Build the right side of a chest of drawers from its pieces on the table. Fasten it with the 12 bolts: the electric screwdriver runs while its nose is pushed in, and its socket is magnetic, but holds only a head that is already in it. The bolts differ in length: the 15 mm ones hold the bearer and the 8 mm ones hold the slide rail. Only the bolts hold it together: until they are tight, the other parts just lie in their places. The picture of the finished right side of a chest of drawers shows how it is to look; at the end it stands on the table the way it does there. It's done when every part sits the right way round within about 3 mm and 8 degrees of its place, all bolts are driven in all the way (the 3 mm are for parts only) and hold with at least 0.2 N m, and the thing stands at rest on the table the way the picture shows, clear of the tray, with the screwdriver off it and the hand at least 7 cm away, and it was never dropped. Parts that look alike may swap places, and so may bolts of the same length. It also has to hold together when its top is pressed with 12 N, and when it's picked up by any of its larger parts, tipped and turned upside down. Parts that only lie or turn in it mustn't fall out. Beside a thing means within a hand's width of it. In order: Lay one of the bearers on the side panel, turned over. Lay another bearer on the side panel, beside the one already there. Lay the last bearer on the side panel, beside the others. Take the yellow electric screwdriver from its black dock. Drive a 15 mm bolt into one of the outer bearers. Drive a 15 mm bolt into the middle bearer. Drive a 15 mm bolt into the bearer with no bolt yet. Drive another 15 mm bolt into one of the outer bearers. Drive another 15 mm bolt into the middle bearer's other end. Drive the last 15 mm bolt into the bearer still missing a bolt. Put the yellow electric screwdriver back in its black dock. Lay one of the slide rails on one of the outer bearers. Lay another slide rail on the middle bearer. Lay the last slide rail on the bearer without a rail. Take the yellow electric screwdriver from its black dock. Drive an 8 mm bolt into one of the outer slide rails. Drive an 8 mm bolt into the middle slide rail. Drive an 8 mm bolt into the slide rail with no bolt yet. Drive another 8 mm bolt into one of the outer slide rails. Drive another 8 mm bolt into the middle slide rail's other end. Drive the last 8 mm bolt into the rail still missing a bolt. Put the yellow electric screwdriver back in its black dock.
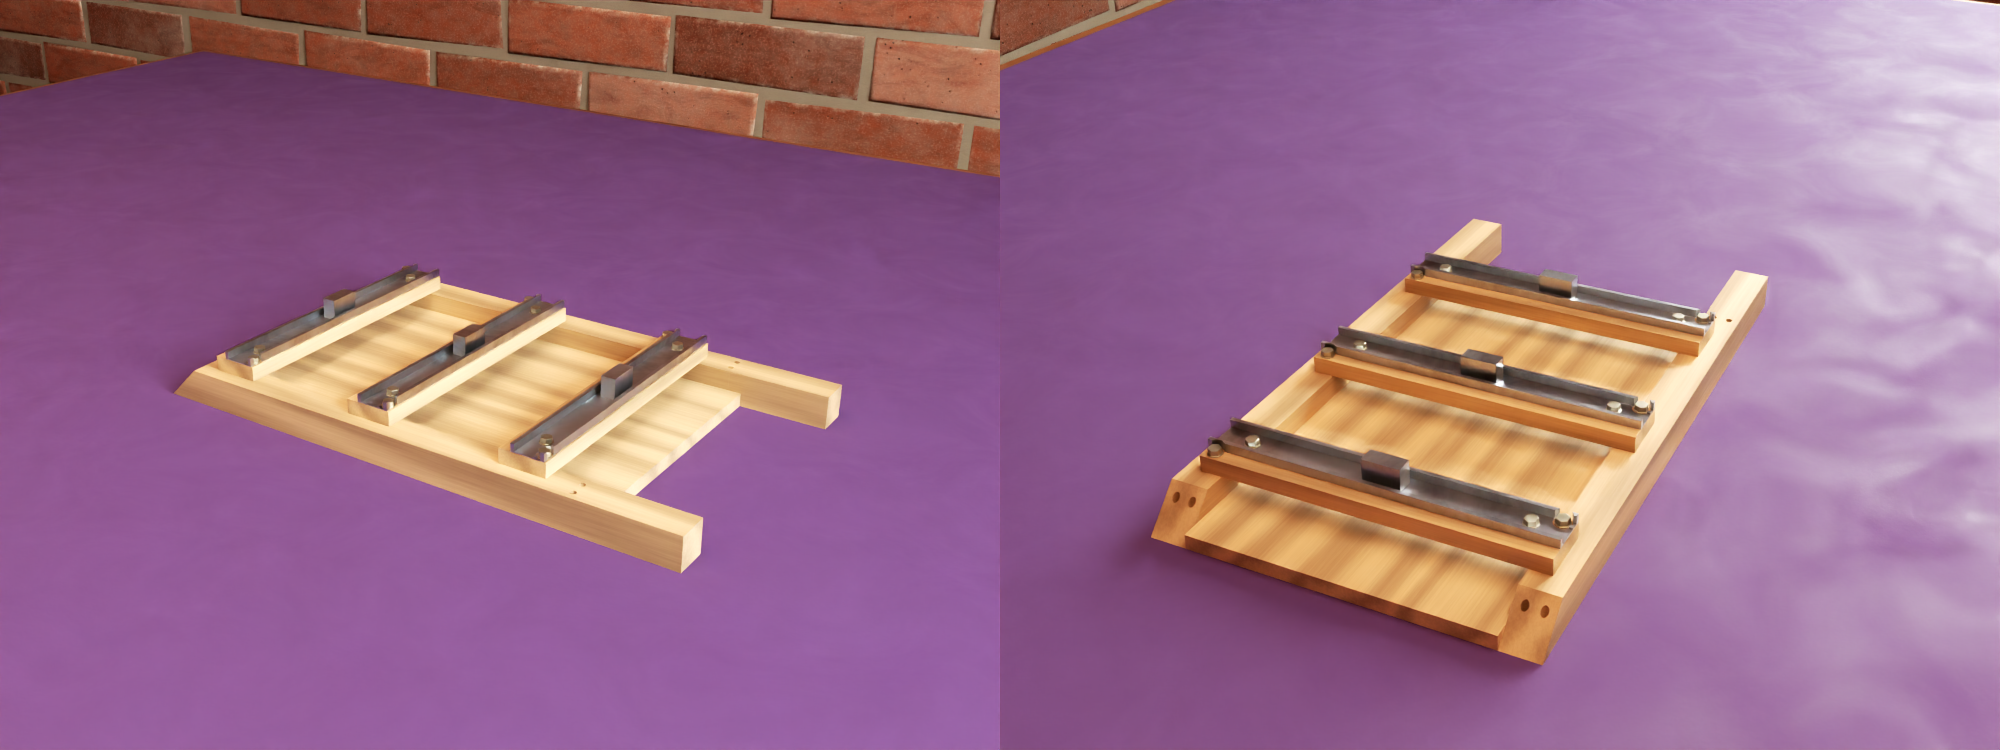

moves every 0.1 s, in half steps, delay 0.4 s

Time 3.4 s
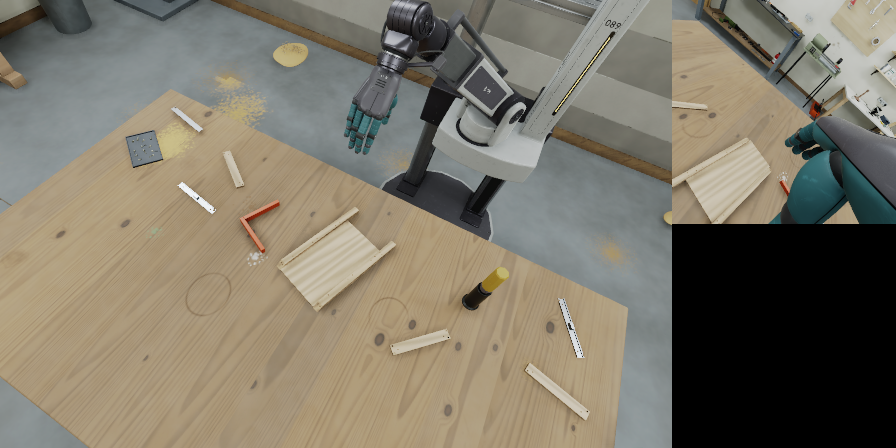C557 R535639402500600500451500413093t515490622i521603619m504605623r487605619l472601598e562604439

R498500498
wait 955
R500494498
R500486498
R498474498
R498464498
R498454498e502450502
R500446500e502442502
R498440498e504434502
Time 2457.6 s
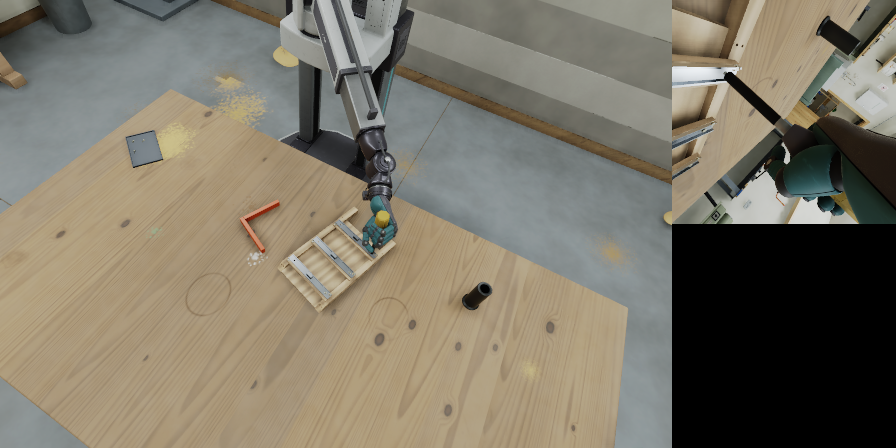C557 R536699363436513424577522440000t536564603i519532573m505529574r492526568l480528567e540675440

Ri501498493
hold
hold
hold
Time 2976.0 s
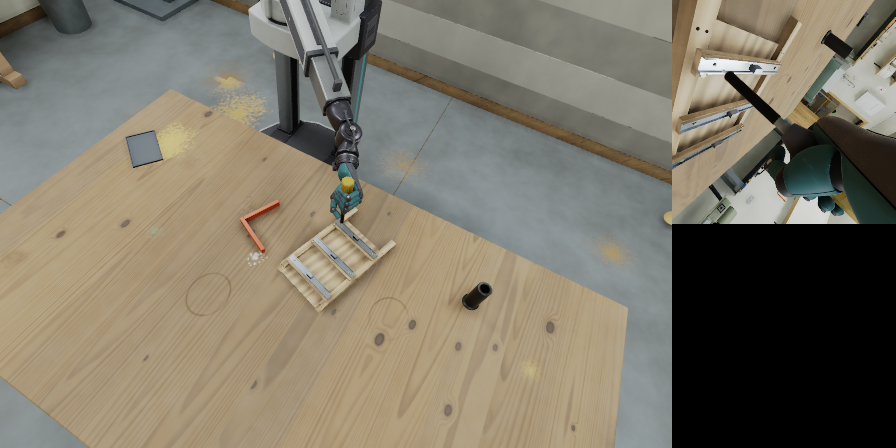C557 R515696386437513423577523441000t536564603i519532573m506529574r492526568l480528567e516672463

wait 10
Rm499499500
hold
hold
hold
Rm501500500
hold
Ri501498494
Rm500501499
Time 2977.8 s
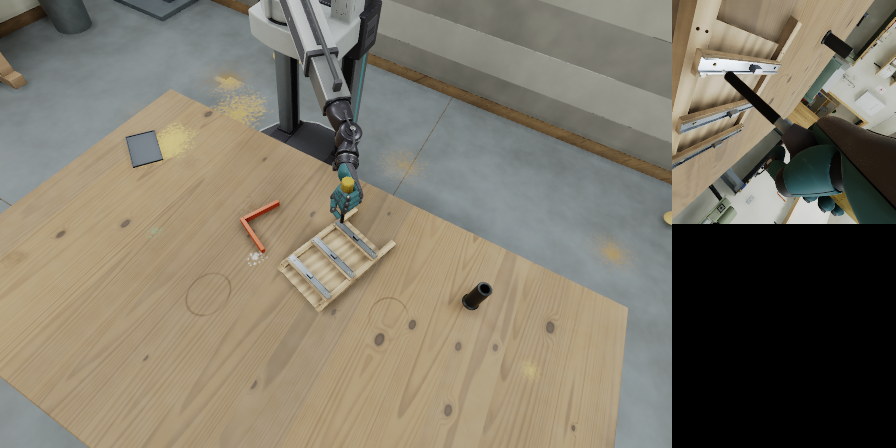C557 R515696386437513423577523441000t536564603i519531574m506528574r492526568l480528567e516672463

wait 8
Ri500499494
hold
hold
hold
Ri501499494
Rm501500500
hold
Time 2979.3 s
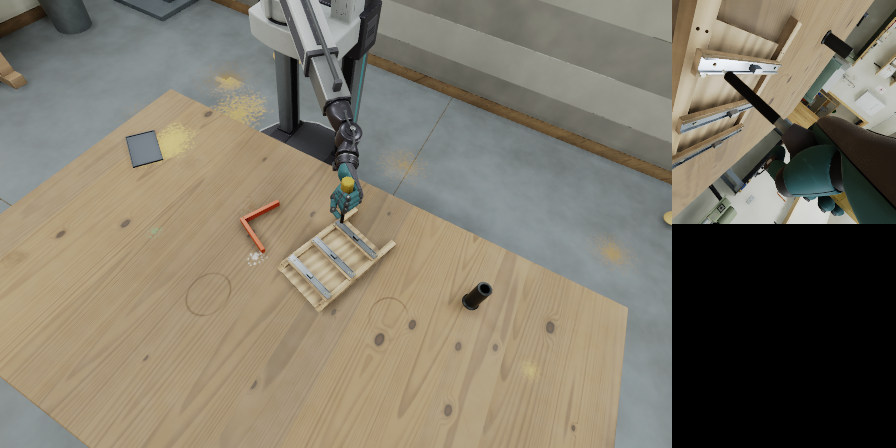C557 R515696386437513423577523441000t536564603i519531574m505529574r492526568l480528567e516672463

hold
hold
hold
Rm499500500
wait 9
Ri501500494
hold
hold
Rm501501499
hold
Ri501499494
hold
hold
hold
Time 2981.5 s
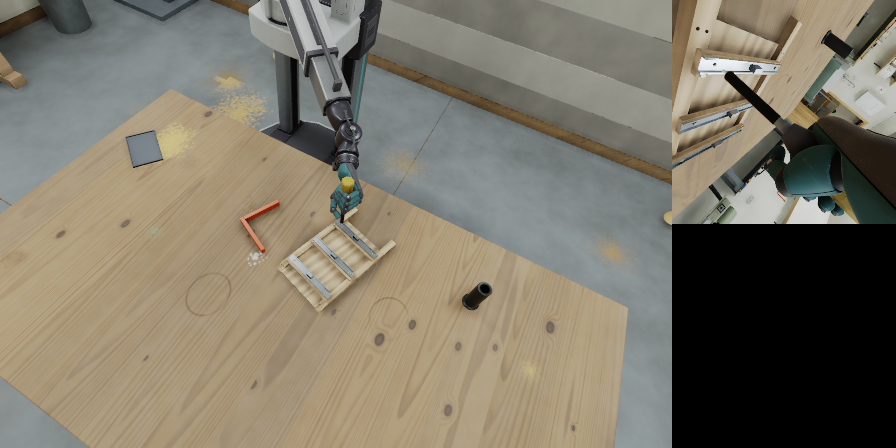C557 R515696386437513423577523441000t536564602i519532573m506529574r492526568l480528567e516672463

Rm500499500
Rl503501486
Rm499499500
hold
Rl502501486
hold
Rm500500499
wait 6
Ri501498494
Rm501501499
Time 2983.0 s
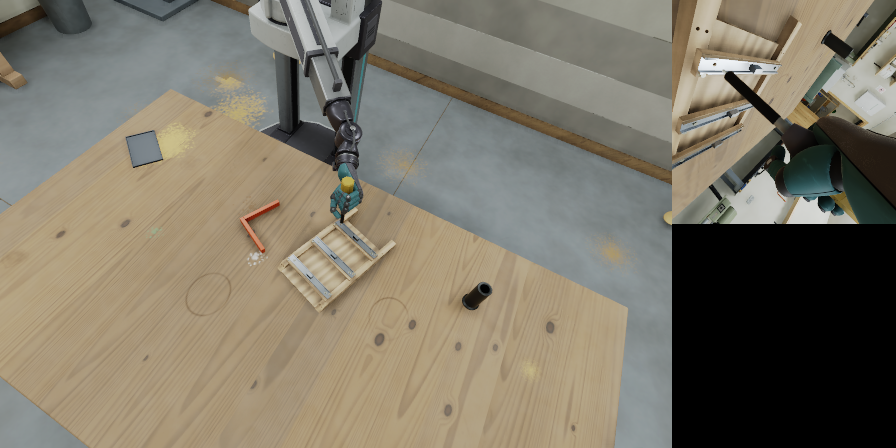C557 R515696386437513423577523441000t536564603i519531574m505529574r492526568l480528567e516672463

Rl502501486
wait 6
Rm500499500
hold
Ri501499494m499499500
hold
hold
hold
hold
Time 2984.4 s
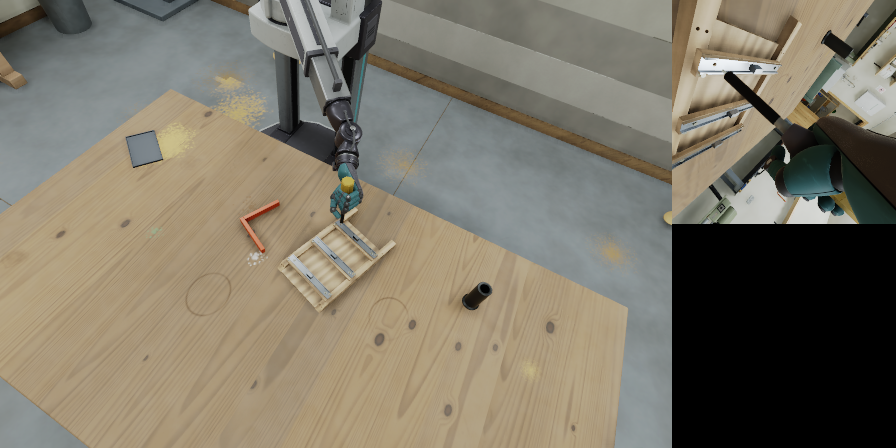C557 R515696386437513423577523441000t536564603i519531574m505528574r492526568l480528567e516672463

hold
Rm500501499
Ri500499494
hold
Rm501500500
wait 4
Ri501500494
hold
hold
hold
Ri501499494
Rm499500499
hold
hold
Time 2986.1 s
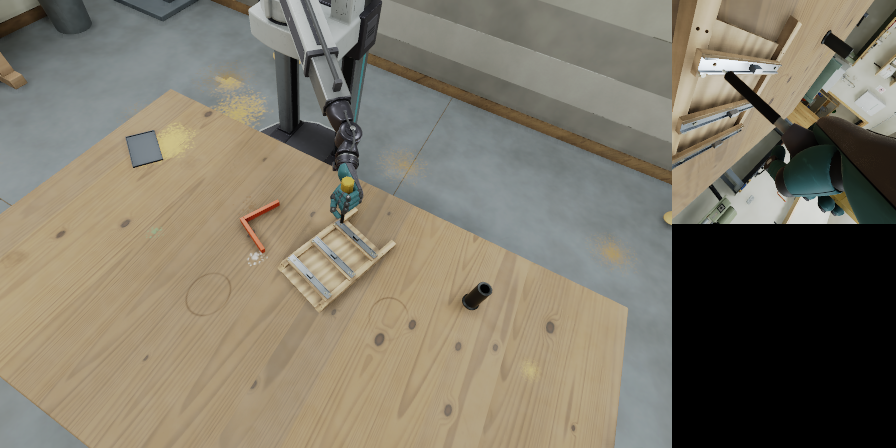C557 R515696386437513423577523441000t536564603i519532573m505529574r492526568l480528567e516672463

Rr499501491
hold
hold
hold
Rm501499499
Rr500501491
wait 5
Rm500501500
hold
hold
hold
hold
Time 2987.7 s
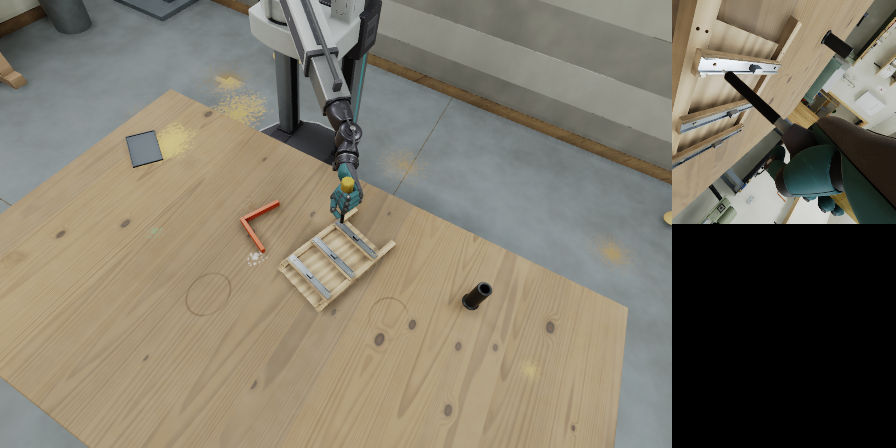C557 R515696386437513423577523441000t536564603i519531574m506529574r492526568l480528567e516672463

Ri501498494
Rr500501491
hold
Rm499500500
hold
Ri501499494
hold
hold
hold
Rm501500499
hold
hold
hold
Rm500499500
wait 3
Rm500500499
hold
hold
Rm500501499
hold
hold
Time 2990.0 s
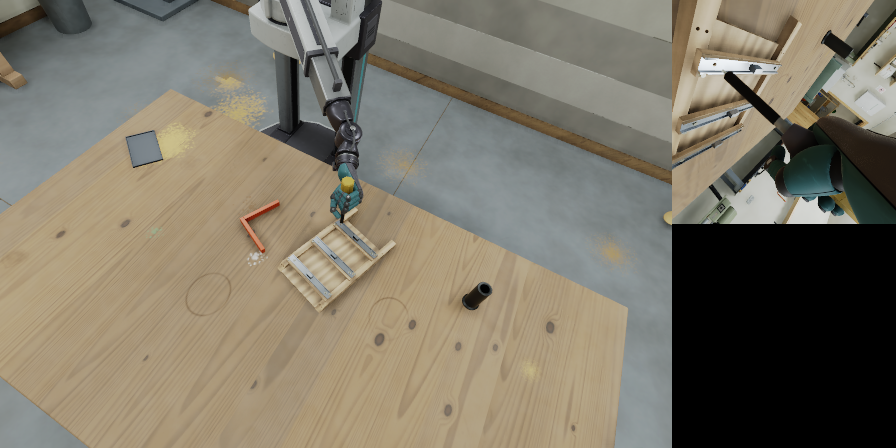C557 R515696386437513423577523441000t536564602i519532574m506529574r492526568l480528567e516672463

Ri501500494
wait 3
Rr501501491
hold
hold
Rr500501491
Rm499500500
hold
Ri500499494
R496502500
R496504502
R496504502i501499494m501499500
R496504502r499501491
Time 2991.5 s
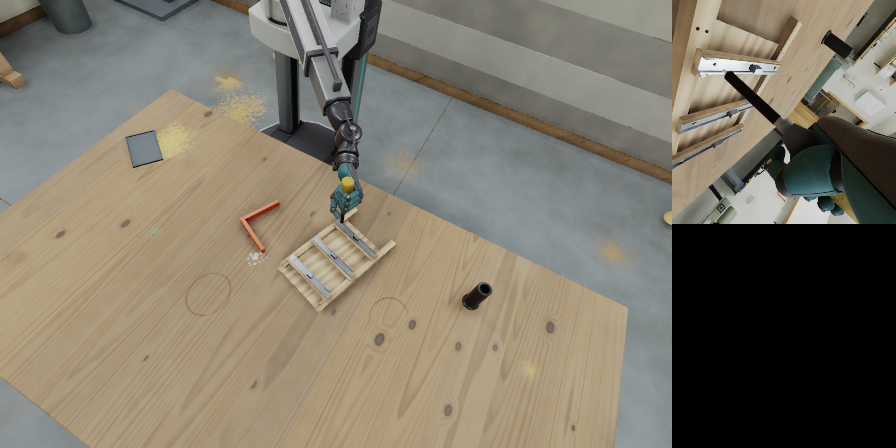C557 R515696386437513423577523441000t536564602i519532573m505529574r492526568l480528567e516672463

R496504500
R498504500
hold
R498500500m500501499
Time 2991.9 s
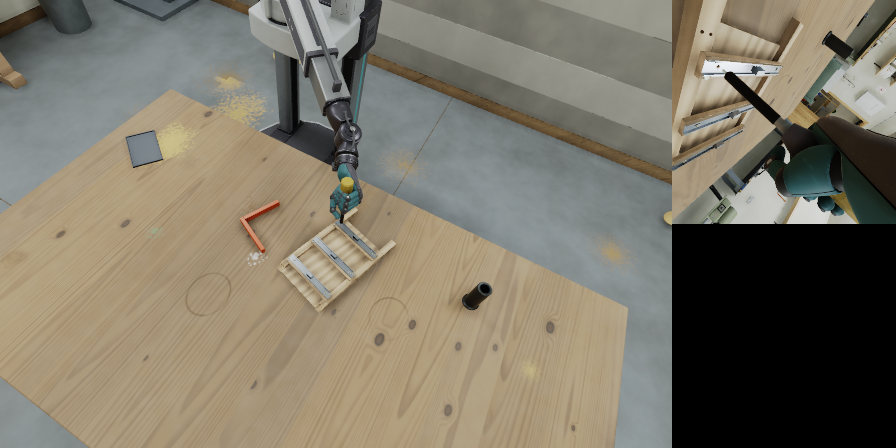C557 R514697387437513423577523441000t536564602i519532573m505528574r492526568l480528567e516673463

hold
hold
Rr500501491
Ri501498494
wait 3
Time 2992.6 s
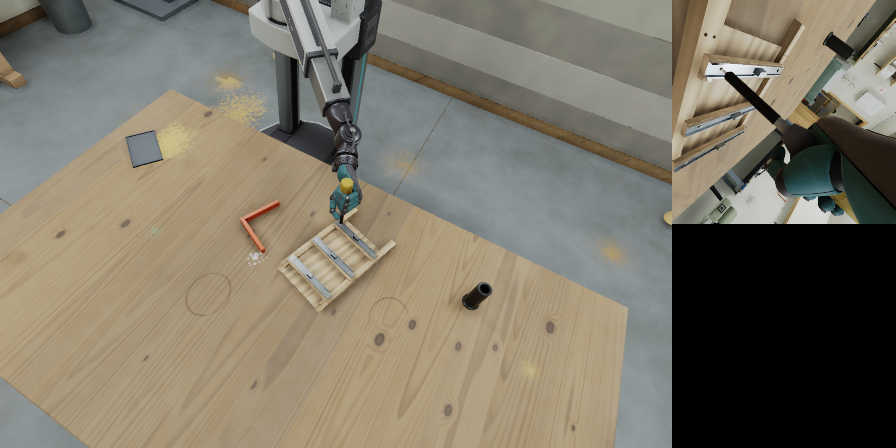C557 R514697387437513423577523441000t536564603i519531574m505529574r492526568l480528567e516673463

hold
Ri501499494
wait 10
Rm500499500
hold
hold
hold
hold
Rm499501500
hold
hold
hold
hold
Ri501500494m501500499
hold
hold
hold
hold
hold
hold
hold
hold
hold
Ri500499494
hold
hold
Ri501499494m500499499
hold
hold
hold
hold
hold
hold
hold
Rm500501500
hold
Ri501498494
Rr501501491
hold
hold
Ri501499494r500501491
hold
hold
hold
hold
hold
Rm500499499
Rr499501491
hold
hold
hold
hold
hold
hold
Rm500501500
Rr500501491
hold
hold
hold
hold
hold
hold
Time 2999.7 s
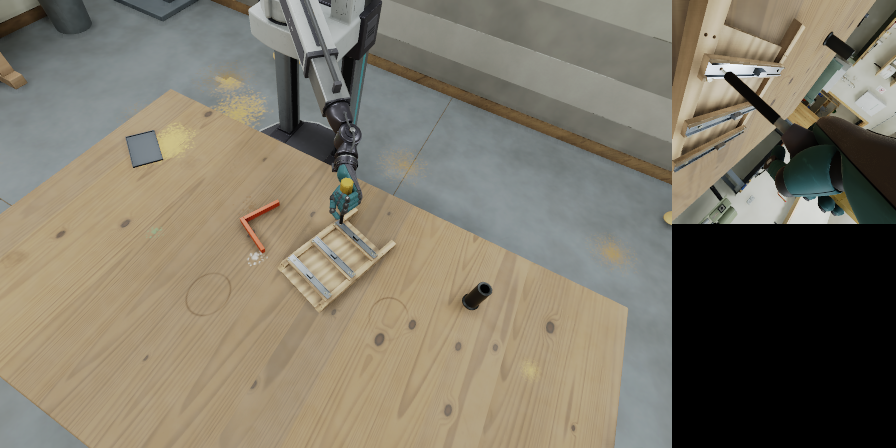C557 R514697387437513423577523441000t536564602i519532573m506529574r492526568l480528567e516673463

Ri501500494
hold
hold
Rm500499499
hold
hold
hold
hold
hold
hold
Ri500499494
hold
Rm500501500
Ri501499494
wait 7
Rm500499499
hold
hold
hold
Ri501498494
hold
hold
hold
hold
Ri501499494m500501500
Rr501501491
hold
hold
hold
Rr500501491
hold
hold
hold
Rm500499500
Rr499501491
hold
Rm500500499
hold
hold
hold
hold
Ri501500494
hold
hold
hold
Rr500501491
hold
hold
hold
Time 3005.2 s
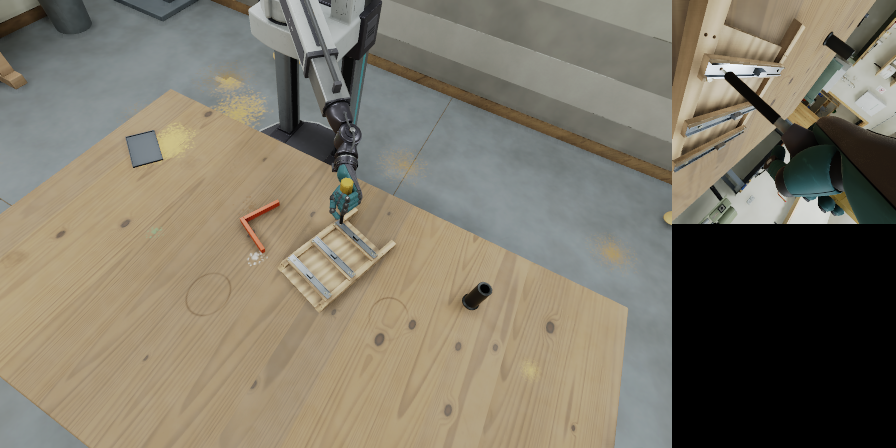C557 R514697387437513423577523441000t536564602i519532573m506529574r492526568l480528567e516673463

R498502500i501499494m500501500
hold
R498504500
R498504500
R498504500
R496504500m500500499
hold
R498502500
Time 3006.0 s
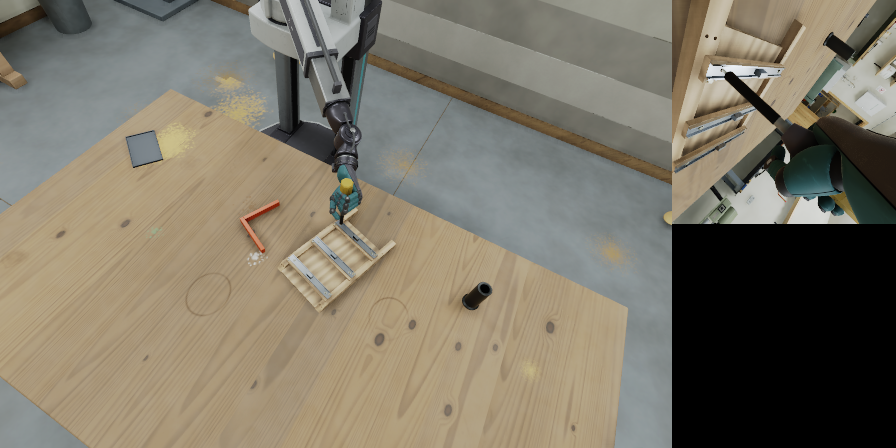C557 R514698387437513423577523441000t536564602i519532573m505529574r492526568l480528567e516674463

R498502500
R498502498m500499499
R498498498
hold
